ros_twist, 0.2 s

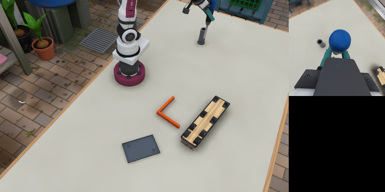R 285 344 1028, 39 46 -79, 78 -62 3, 29. Camera 539 -804 1764, -31 55 -78, 87 49 1

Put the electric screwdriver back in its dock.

twist: {linear: {x: -0.068, y: 0.202, z: -0.012}, angular: {x: 0.03, y: 0.04, z: 0.89}}
gripper: {position: 0.000}
